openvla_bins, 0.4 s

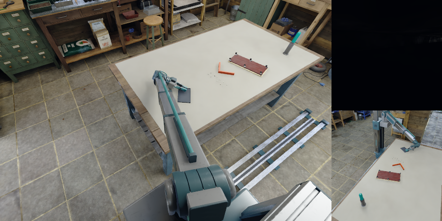R 147 -167 1239, 91 40 12, 26 -76 59, 6. Base. Camera 902, 0 -61 -79

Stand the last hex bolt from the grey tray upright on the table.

128 126 125 128 128 128 0 128 128 128
